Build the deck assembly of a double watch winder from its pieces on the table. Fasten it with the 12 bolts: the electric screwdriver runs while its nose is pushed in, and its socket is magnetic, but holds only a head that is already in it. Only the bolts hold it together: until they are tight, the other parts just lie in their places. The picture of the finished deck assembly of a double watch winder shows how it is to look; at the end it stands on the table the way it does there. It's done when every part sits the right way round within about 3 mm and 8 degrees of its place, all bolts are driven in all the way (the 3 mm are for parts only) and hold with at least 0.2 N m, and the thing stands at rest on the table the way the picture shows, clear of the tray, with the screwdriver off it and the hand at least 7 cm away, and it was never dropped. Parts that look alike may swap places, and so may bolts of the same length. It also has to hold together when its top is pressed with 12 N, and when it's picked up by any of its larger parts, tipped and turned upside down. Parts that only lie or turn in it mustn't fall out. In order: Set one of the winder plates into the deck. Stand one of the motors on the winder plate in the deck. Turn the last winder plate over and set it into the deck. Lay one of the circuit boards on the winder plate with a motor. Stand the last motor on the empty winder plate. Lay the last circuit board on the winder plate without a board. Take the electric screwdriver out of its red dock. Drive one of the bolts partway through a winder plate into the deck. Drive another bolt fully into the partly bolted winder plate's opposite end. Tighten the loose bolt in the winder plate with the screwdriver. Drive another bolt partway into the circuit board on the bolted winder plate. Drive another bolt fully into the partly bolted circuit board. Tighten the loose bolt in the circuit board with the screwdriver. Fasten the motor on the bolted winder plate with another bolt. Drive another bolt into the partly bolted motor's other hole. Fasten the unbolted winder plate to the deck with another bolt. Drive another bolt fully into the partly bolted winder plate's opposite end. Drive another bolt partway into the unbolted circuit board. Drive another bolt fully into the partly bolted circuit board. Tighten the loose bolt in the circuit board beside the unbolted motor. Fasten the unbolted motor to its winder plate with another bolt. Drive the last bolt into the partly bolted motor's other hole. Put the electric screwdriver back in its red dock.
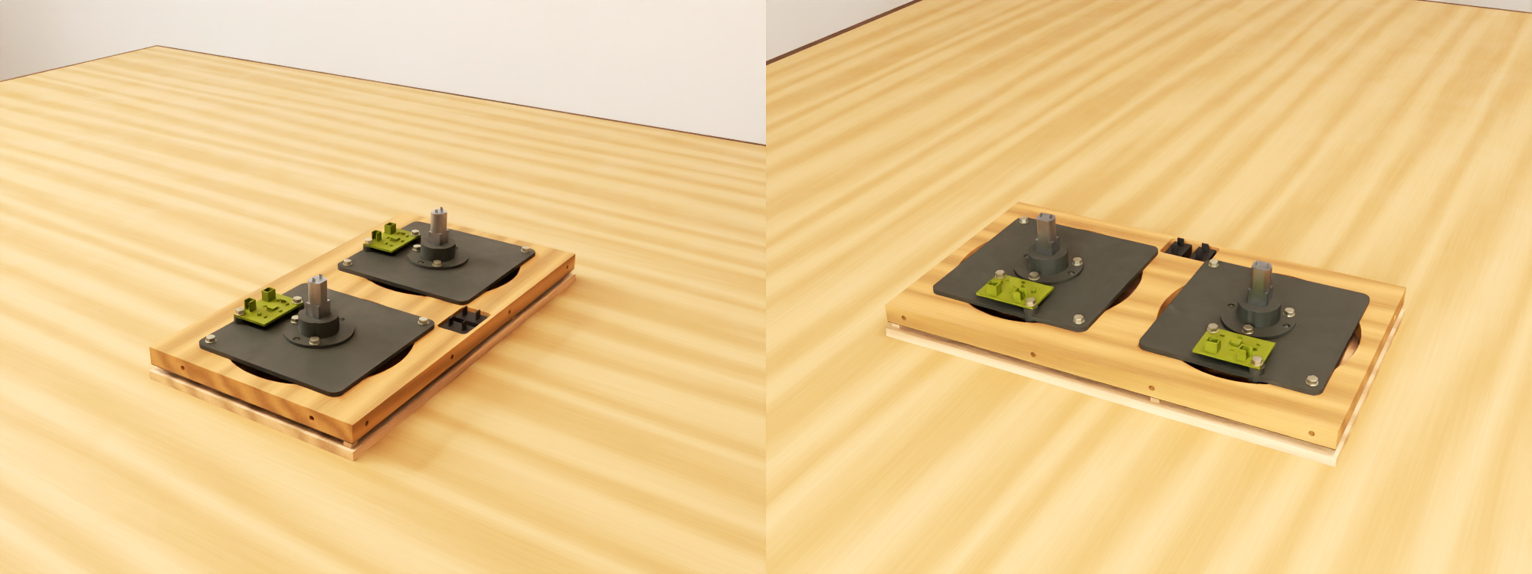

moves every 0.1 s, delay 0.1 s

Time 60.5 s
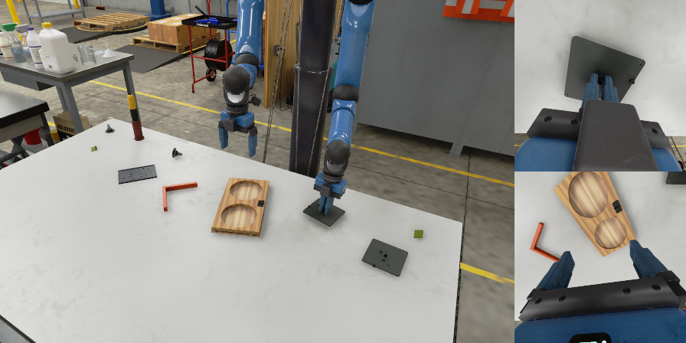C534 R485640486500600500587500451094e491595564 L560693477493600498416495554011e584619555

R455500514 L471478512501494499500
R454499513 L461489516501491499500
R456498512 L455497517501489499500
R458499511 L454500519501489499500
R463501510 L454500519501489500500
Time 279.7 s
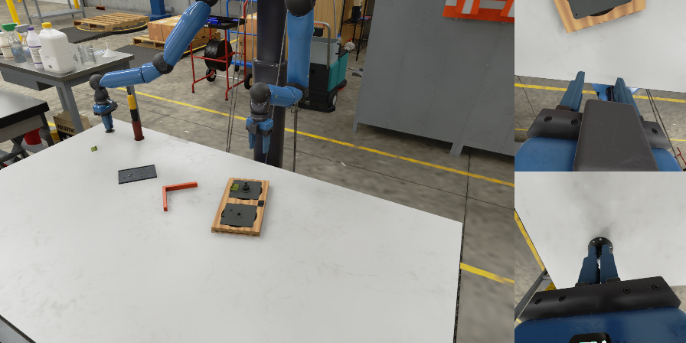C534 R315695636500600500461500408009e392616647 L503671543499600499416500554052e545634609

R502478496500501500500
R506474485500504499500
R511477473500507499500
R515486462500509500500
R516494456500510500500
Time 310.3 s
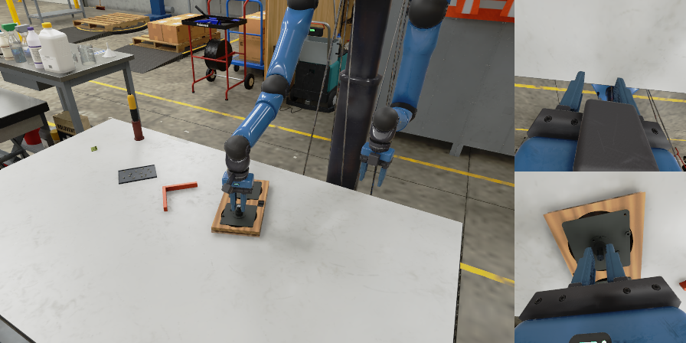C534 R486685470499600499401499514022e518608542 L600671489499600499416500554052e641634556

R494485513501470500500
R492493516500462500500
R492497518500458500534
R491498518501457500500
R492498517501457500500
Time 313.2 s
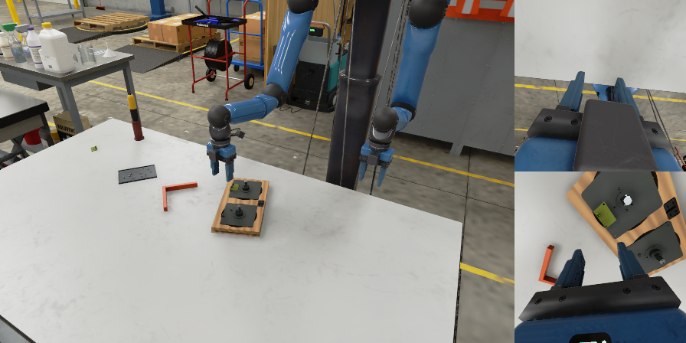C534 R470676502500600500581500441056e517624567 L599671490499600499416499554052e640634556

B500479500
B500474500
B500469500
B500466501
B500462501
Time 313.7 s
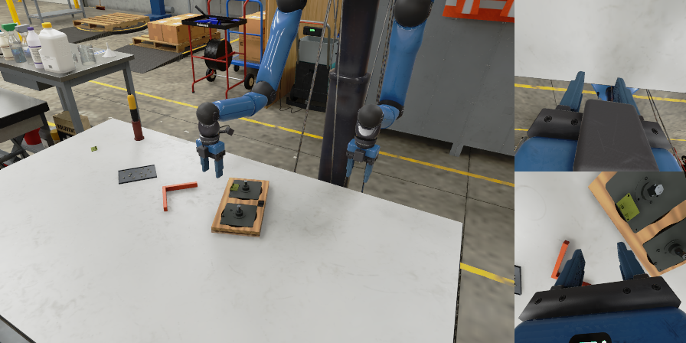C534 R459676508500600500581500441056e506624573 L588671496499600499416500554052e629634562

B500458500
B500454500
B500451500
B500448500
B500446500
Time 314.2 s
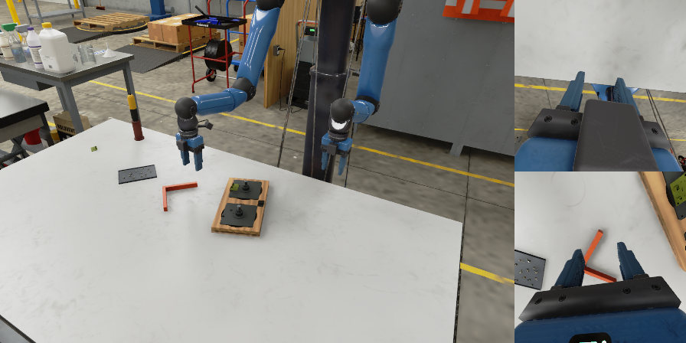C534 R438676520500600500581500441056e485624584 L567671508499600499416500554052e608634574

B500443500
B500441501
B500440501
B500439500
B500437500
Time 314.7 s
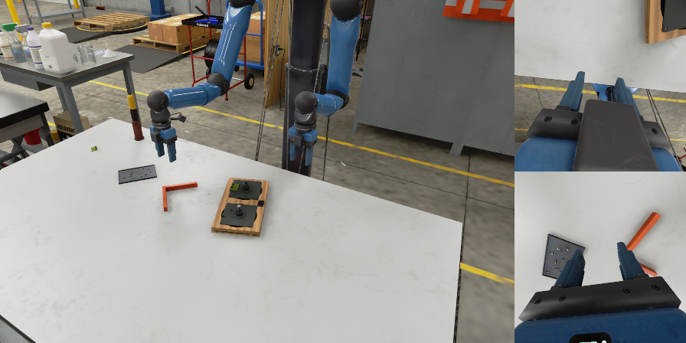C534 R411676535500600500581500442056e457624600 L539671523499600499416500554052e581634590

B500436500
B500437500
B500437500
B500437501
B500438501
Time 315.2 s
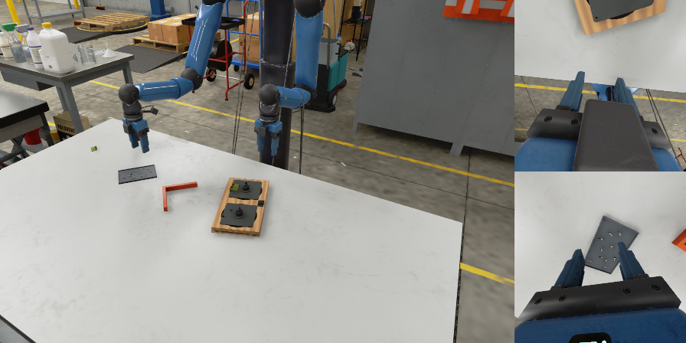C534 R380676552500600500581500442056e426624617 L508671540499600499416500554052e550634606

B500440500
B500442500
B500444500
B500446500
B500449500
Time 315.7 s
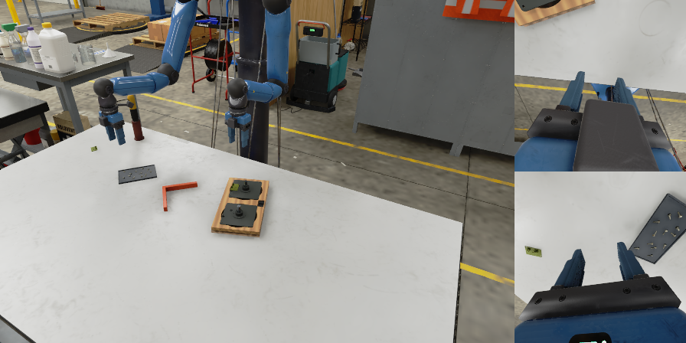C534 R351676568500600500581500442056e397624633 L479671556499600499416500554052e521634623

B500452501
B500455501
B500459500
B500463500
B500467500
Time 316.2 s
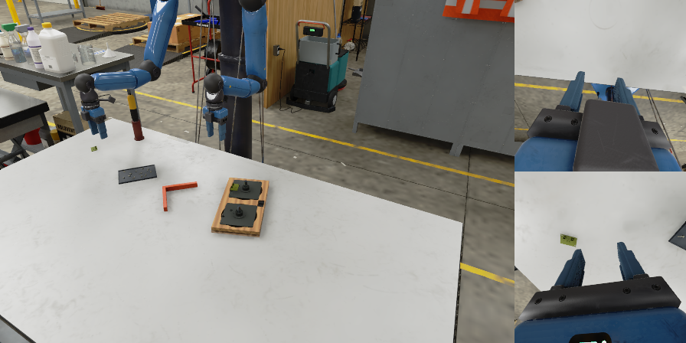C534 R328676580500600500581499442056e374624645 L457671569499600499415500553052e498634635

B500471500
B500476500
B500480500
B500485500
B500490500
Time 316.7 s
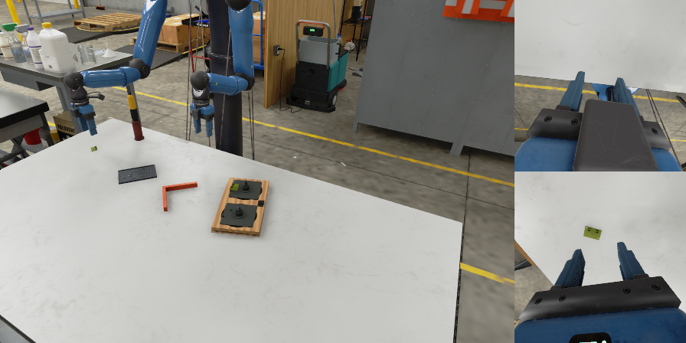C534 R315676587500600500581499442056e361624652 L443671576499600499415500553052e485634642

B500495500
hold
hold
hold
hold
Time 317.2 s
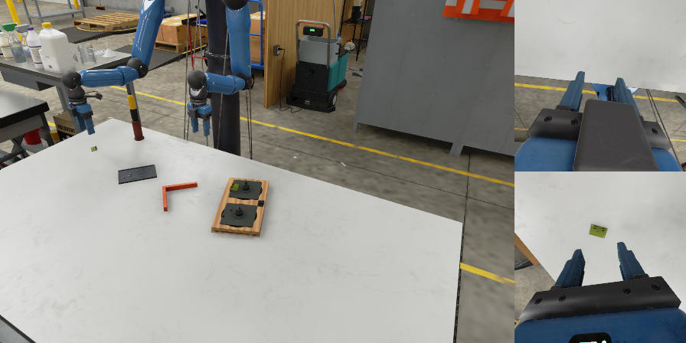C534 R313676589500600500581500442056e359624654 L441671577499600499415500553052e482634644

hold
hold
hold
hold
hold
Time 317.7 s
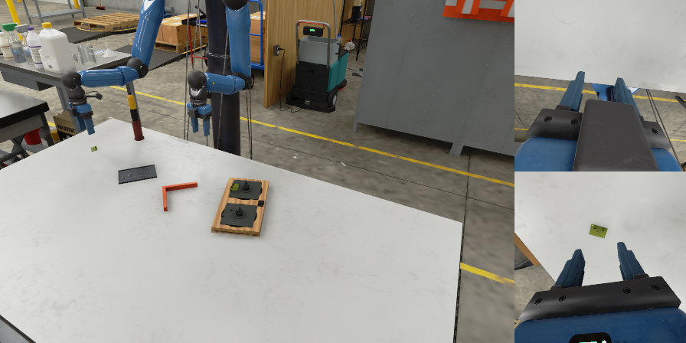C534 R312676589500600500581500442056e359624654 L441671577499600499415500553052e482634644

hold
hold
hold
hold
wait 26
R500500500500499500500
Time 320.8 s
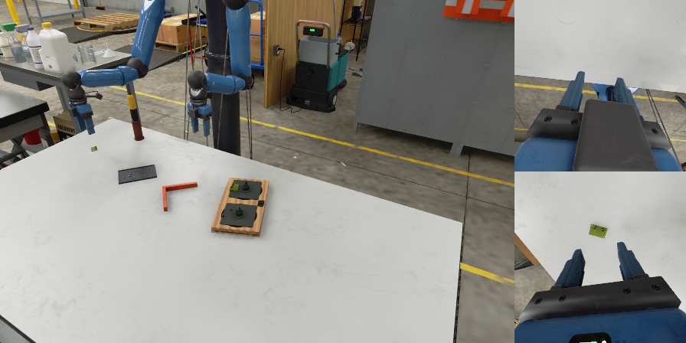C534 R313676589500600500581500442056e359624654 L441671577499600499415500553052e482634644

R500504501500491500500
R501508502500481500466
R503513503500471499500
R504516504500463499500
R503517504500460499500
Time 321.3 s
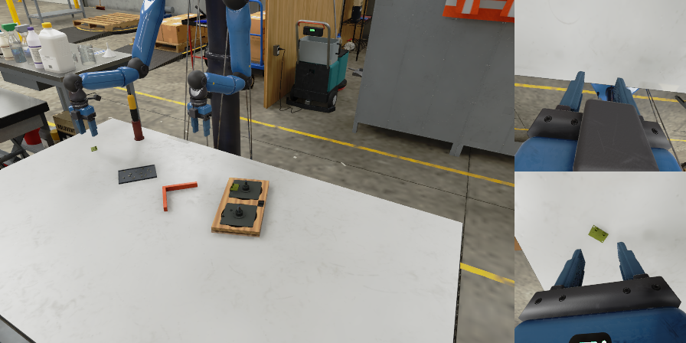C534 R313681590501600500598499481056e359625655 L441671577499600499415500553052e482634644

R503517504500460499500
R503517504500462499500
R503517504500465499500
R502516503500477499500
R501515502500490499500
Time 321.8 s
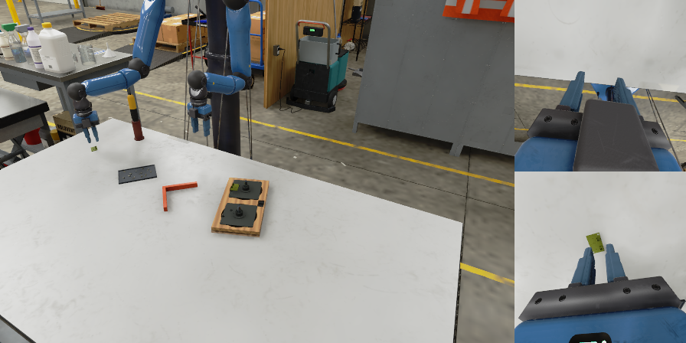C534 R315691592503600502590496544022e360625655 L441671577499600499415500553052e482634644

R500509501500497500500
R500503500
hold
hold
hold
hold
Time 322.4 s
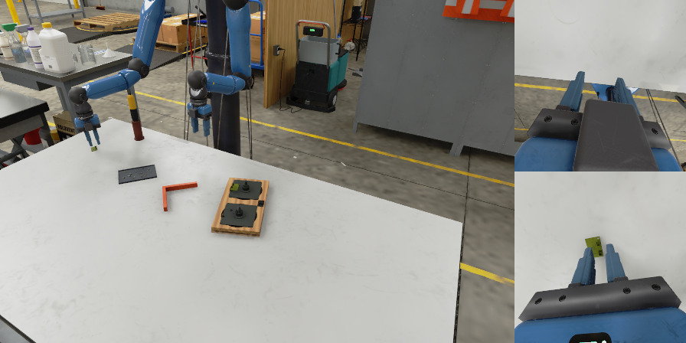C534 R315693592503600502589496546022e359625655 L441671577499600499415500553052e482634644

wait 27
R500500500500500500494
R500503500
R500506501
R499506501500500500504
R499505500
R499503500
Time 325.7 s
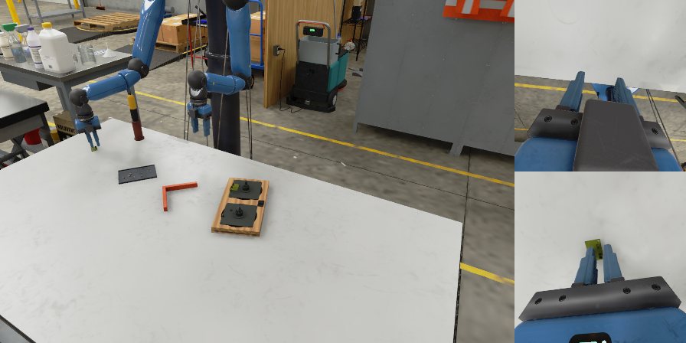C534 R315696592503600502589496546016e359625655 L441671577499600499415500553052e482634644

R500503500
R500502500
R500501500
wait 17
R501500500
hold
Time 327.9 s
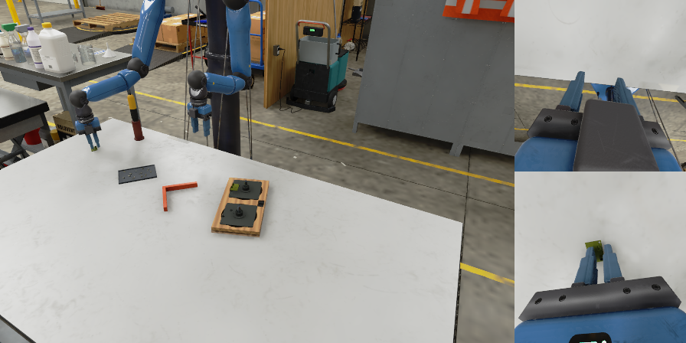C534 R314697592503600502589496546016e359624655 L441671577499600499415500553052e482634644

R501500501500500500494
hold
R500500500500500500494
R500500500
R500500500500500500496
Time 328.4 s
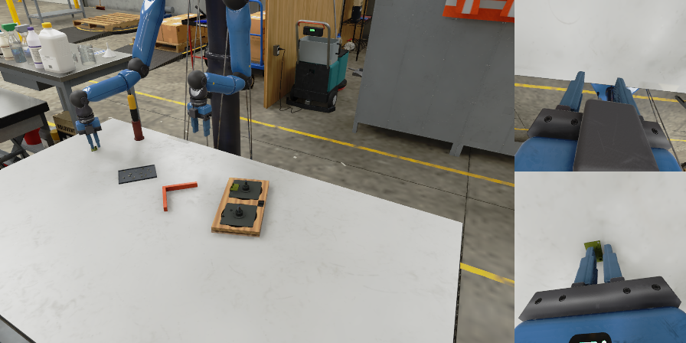C534 R315697592503600502589496546010e359625655 L441671577499600499415500553052e482634644

R500500500500500500497
R500499500
R500499500500500500497
R500500501500500500497
hold
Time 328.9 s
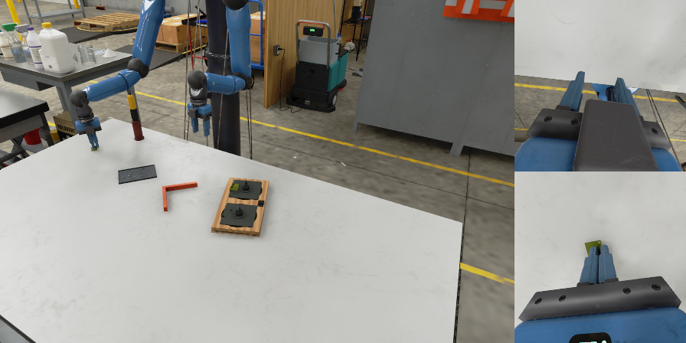C534 R315697592503600502589496546006e359625655 L441671577499600499415500553052e482634644

hold
R500500500500500500504
hold
hold
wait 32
R500494500
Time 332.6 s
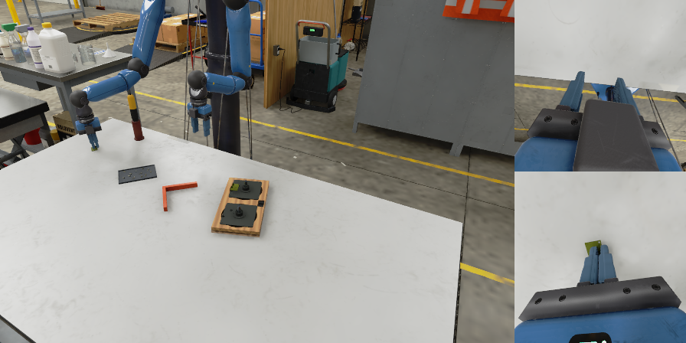C534 R315697592503600502589496546005e359625655 L441671577499600499415500553052e482634644

R500484500
R501476498500506500500
R502472494500517500500
R503475489501529501500
R505485486501538501500
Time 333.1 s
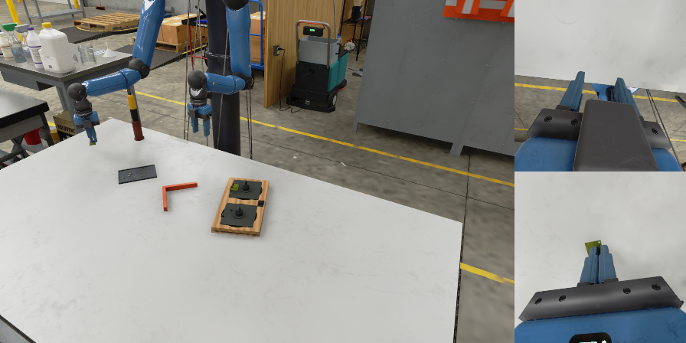C534 R315686590503600501596497529005e360625654 L441671577499600499415500553052e482634644

R505493485501543501500
R505494483501545500500
R504493483501545500500
R505493483501545501500
R505493484501545501500
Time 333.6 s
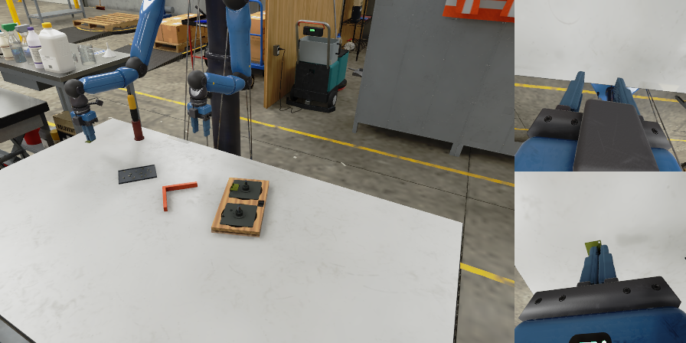C534 R318682581503600502586499449005e359621648 L441671577499600499415500553052e482634644

R505493485500545501500
R506493485500544501500
R506494484500545501500
R505494484500545501500
R505494485500545501500
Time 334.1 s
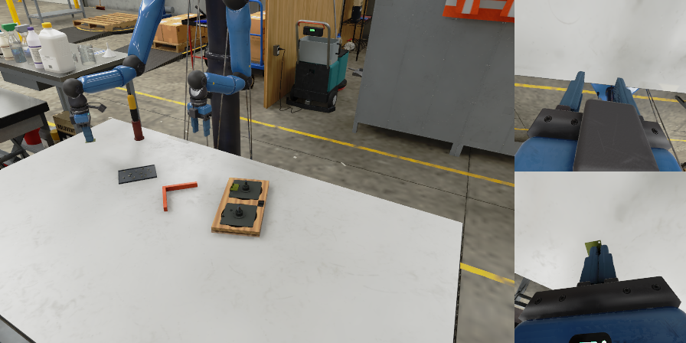C534 R321679573501600501526500403005e358618643 L441671577499600499415500553052e482634644

R504493485500545500500
R505493484500545500500
R505492483500545501500
R505493484500545501500
R504494485500545500500
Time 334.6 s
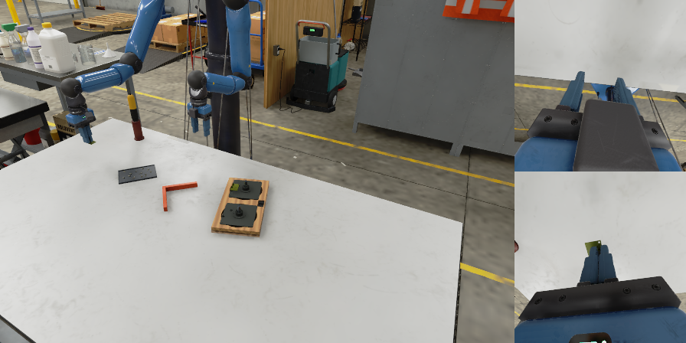C534 R324675564500600500437501423005e358612635 L441671577499600499415500553052e482634644

R504494485500544500500
R505494485500543500500
R505493486500542501500
R504494488500536501500
R503496492500526500500
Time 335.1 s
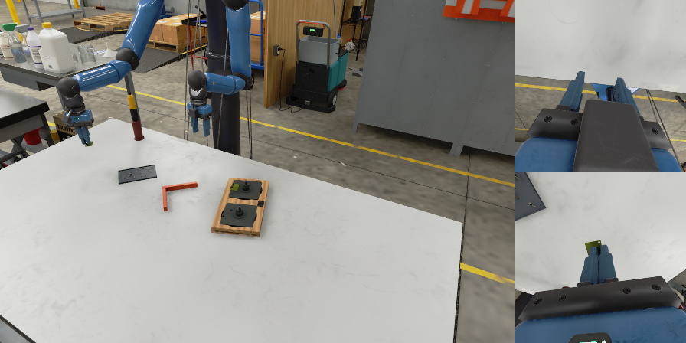C534 R326672556500600500401500487005e358607629 L441671577499600499415500553052e482634644

R501498495499515500500
R500499498499506500500
hold
hold
hold
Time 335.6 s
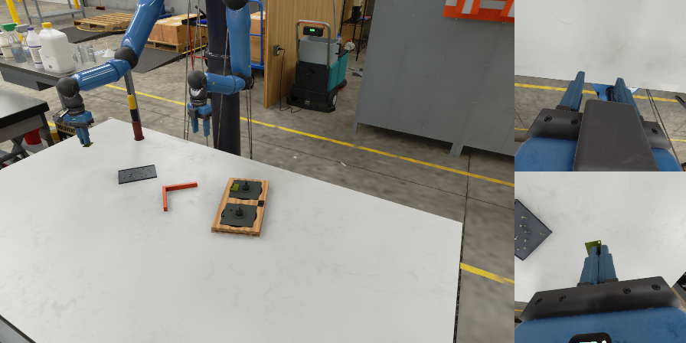C534 R326671554500600499401500513005e358605627 L441671577499600499415500553052e482634644

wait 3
B500501500
B500504500
R501500500 B500509500
B500515500
B500521500
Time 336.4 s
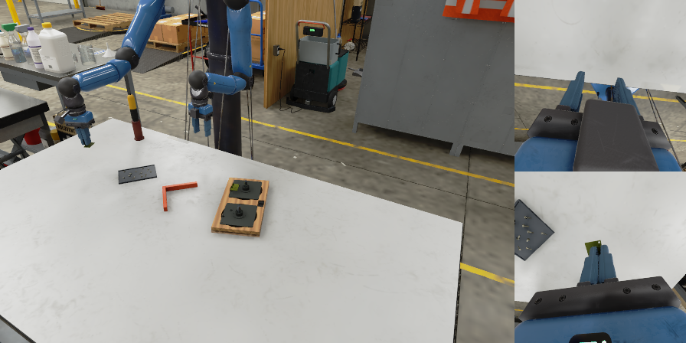C534 R329671552500600499401500513005e361606626 L444671576499600499415500553052e486634642

B500526500
B500530500
B500534500
B500538499
B500543499
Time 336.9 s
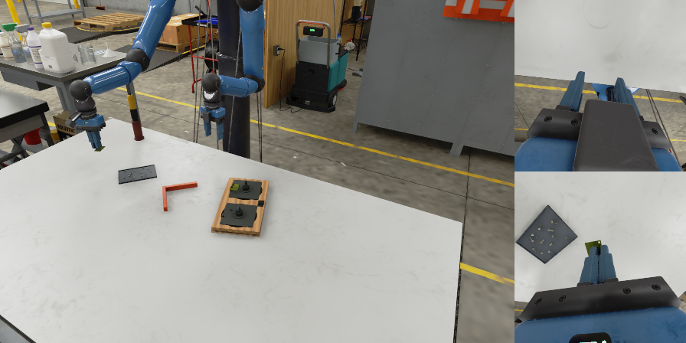C534 R345671544500600499401500513005e376606617 L459671567499600499416500554052e501634633

B500547500
B500550500
B500553500
B500557500
B500559500
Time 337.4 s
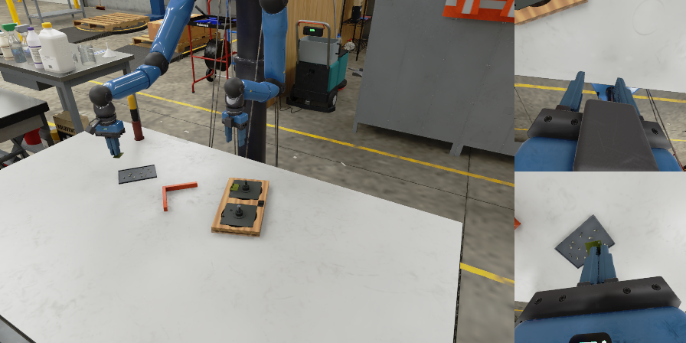C534 R367671531500600499401500513005e396606607 L482671555499600499416500554052e520634623

B500560500
B500561500
B500563499
B500564499
B500564500
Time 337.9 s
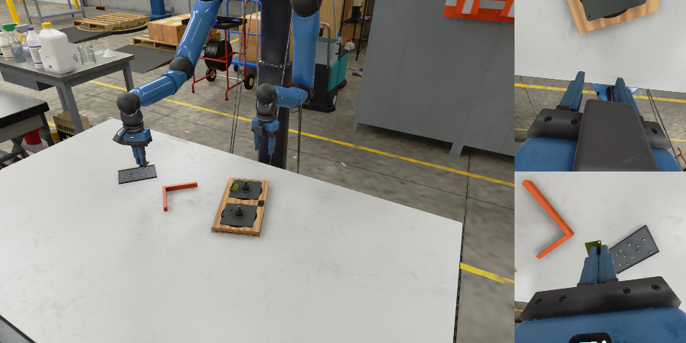C534 R400671513500600499401500513005e431606587 L515671537499600499416500554052e556634603

B500564500
B500563500
B500562500
B500560500
B500558499
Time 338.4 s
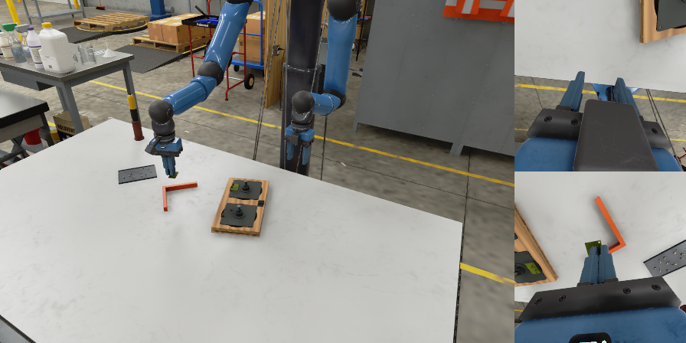C534 R428671498500600500401500513005e456606573 L542671521499600499416500554052e581634589

B500556499
B500554500
B500550500
B500546500
B500542500
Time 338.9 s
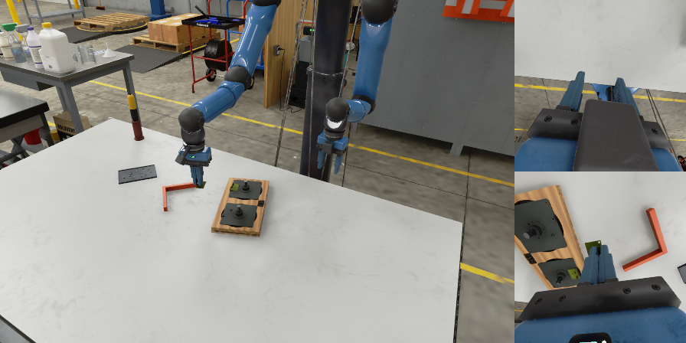C534 R454671484500600500401500513005e483606559 L568671507499600499416499554052e608634574

B500539500
B500535500
B500530500
B500524500
B500520500
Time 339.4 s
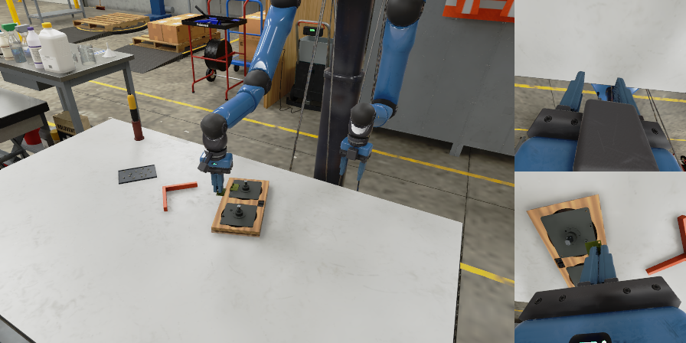C534 R471671474500600500401500513005e501606549 L586671497499600499416499554052e626634564

B500515499
B500509499
B500504500
hold
hold
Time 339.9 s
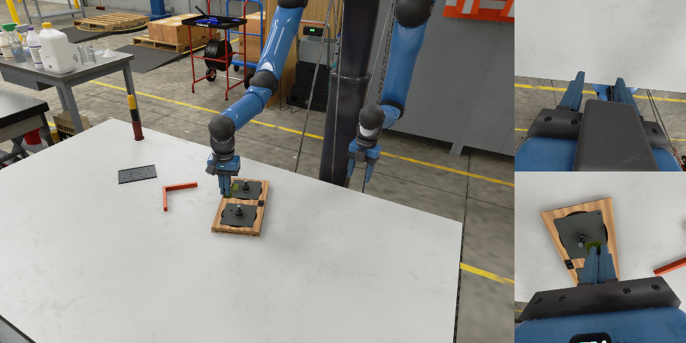C534 R476671472500600500401500513005e507606545 L590671495499600499416500554052e632634561

hold
hold
hold
hold
hold
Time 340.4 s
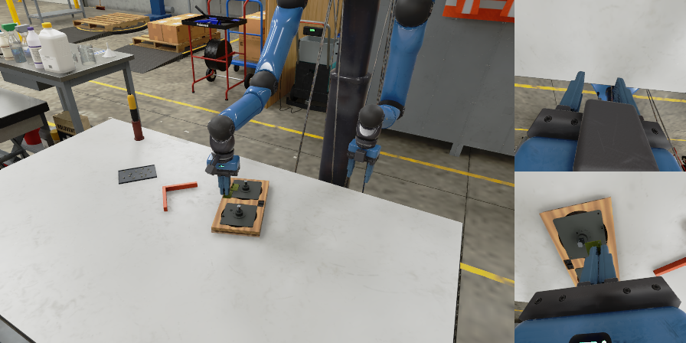C534 R476671472500600499401500513005e507606545 L590671495499600499416500554052e632634561

hold
hold
hold
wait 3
R500502500 L500502500
R500507500e500508500 L500507500e500508500
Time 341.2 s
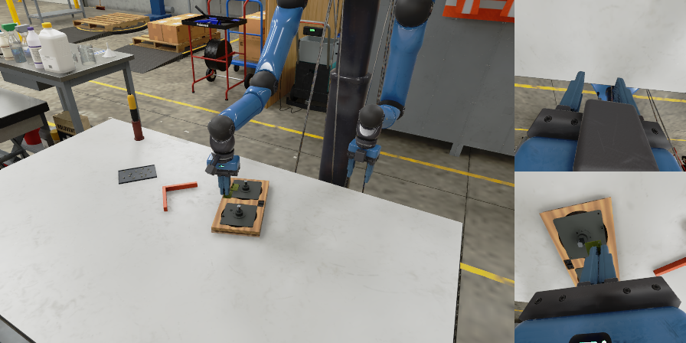C534 R476671472500600499401500513005e507606545 L590671495499600499416500554052e632634561

R500514500e500516500 L500514500e500516500
R500517501e500519500 L500516500e500518500
R500512500e500514500 L500512500e500513500
R500505500
hold
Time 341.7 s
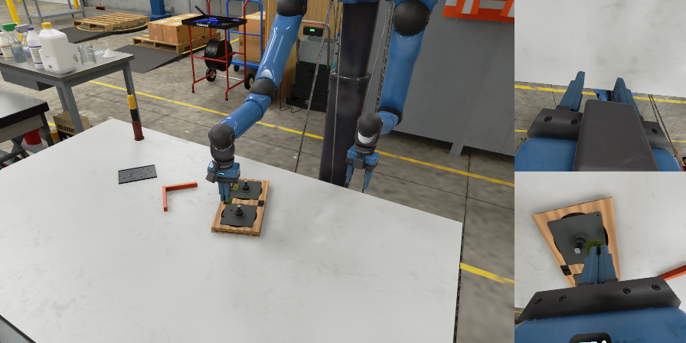C534 R476678472500600500401500513005e507613545 L590678495499600499416500554052e632641561

hold
hold
hold
hold
hold
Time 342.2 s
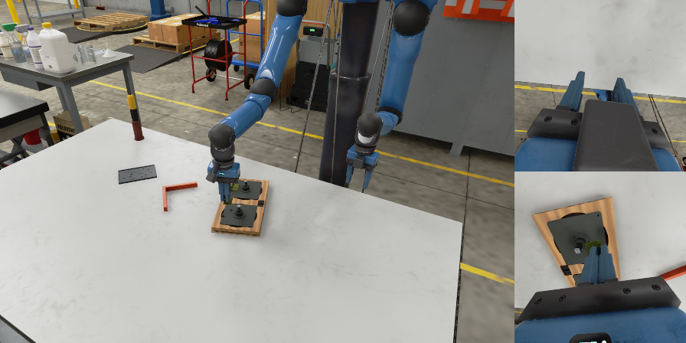C534 R476678472500600499401500513005e507612545 L590678495499600499416500554052e632641561

hold
hold
R499503501
R497509501 L500500500
R496514501
R498517501
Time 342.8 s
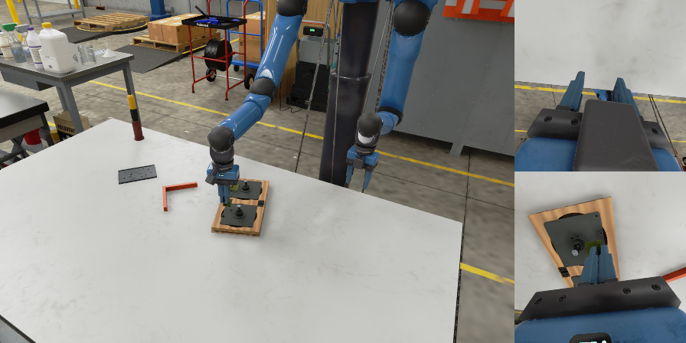C534 R475682472500600500401500514005e506611545 L590678495499600499416500554052e632641561

R499518500
R499516500
R500511500
hold
hold
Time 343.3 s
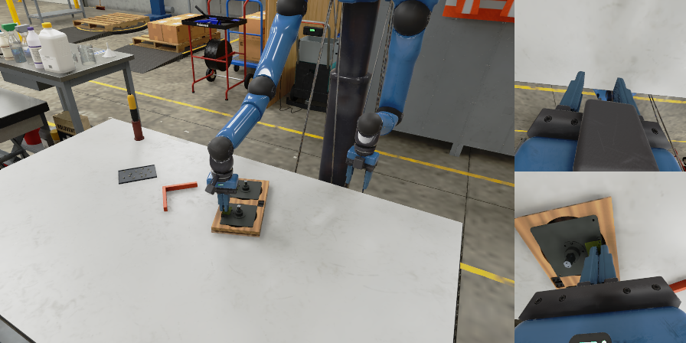C534 R474689472500600500401500513005e505609543 L590678495499600499416500554052e632641561

hold
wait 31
R500501500
R499503500501501501500
R499504500
R500503500
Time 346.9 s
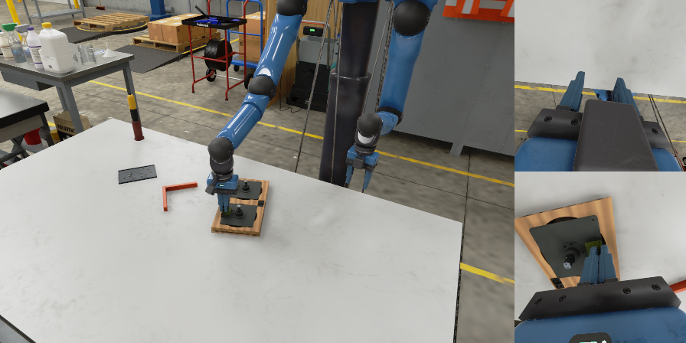C534 R474689472500600500401500514005e505609543 L590678495499600499416500554052e632641561

R501503501
hold
hold
hold
hold
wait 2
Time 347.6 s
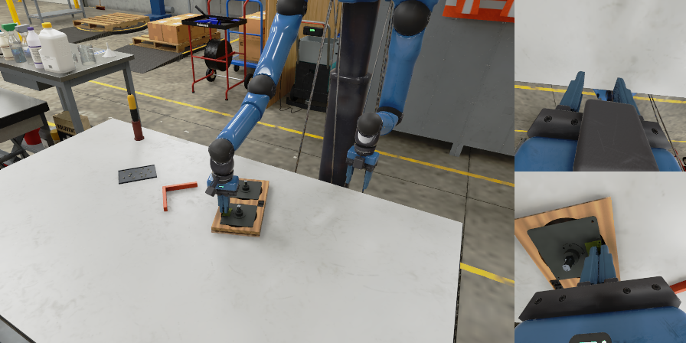C534 R474690472499600500401499514005e505608542 L590678495499600499416500554052e632641561

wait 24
R500501500
R500500499500500500514
R500500499500500500508
hold
hold
hold
